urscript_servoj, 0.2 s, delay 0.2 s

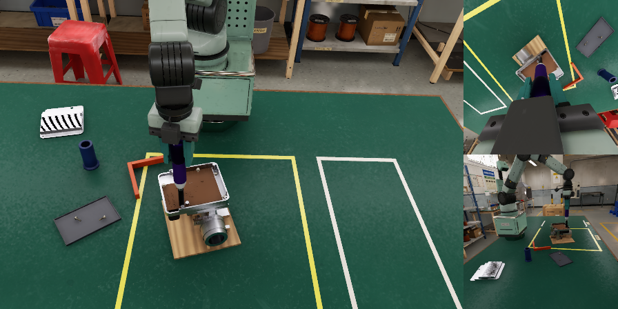R joints 20 33 23 95 -15 56 19, 504 -62 288, -1 0 -100, -18 -98 0, 35. Camera 1090 14 869, -72 4 -70, 1 100 5
servoj([0.3534, 0.5833, 0.4096, 1.6514, -0.2654, 0.9740, 0.3313])
rq_move(161)

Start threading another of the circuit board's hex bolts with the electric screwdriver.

servoj([0.3518, 0.5882, 0.4073, 1.6535, -0.2677, 0.9725, 0.3331])
rq_move(183)
